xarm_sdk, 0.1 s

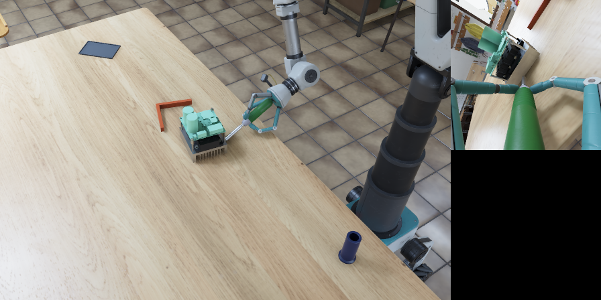R 402 -371 33, 92 0 -40, -40 1 -92, 21, tips 0 -18 165, 13 6 165, -16 7 166. Base. Camera 1096 591 1141, -38 -58 -72, -84 54 1
arm.set_servo_cartesian([401.6, -371.2, 32.8, -113.7, 0.6, -90.4])
arm.set_gripper_position(103)
arm.move_thumb(0.0, -18.3, 165.0)
arm.move_index(13.5, 6.4, 164.6)
arm.move_middle(-16.1, 7.4, 165.8)
base.move(0.0, 0.0, 0.0)

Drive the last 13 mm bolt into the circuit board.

arm.set_servo_cartesian([406.2, -371.3, 31.4, -114.1, 0.6, -90.5])
arm.set_gripper_position(31)
arm.move_thumb(0.0, -0.5, 154.2)
arm.move_index(-5.4, -4.7, 149.7)
arm.move_middle(4.0, -5.6, 151.0)
base.move(0.0, -0.2, 0.0)
